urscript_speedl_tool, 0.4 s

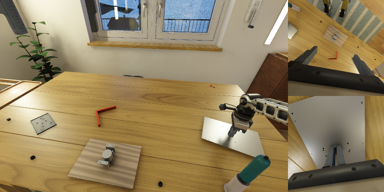R 450 526 412, 0 100 -1, 45 0 89, 7. L -149 23 245, 1 100 0, -99 1 -17, 110. Base. Head -9 35. Camera 556, 0 58 82, 100 0 0

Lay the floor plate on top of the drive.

speedl(in_tool([0.073, -0.057, -0.158, -0.01, 0.00, -0.08]), a=5) # right
rq_move(254) # right
speedl(in_tool([0.000, 0.000, 0.000, 0.00, 0.00, 0.00]), a=5) # left
rq_move(0) # left
set_base([0.000, 0.000, 0.000])
set_head([0.00, 0.00])
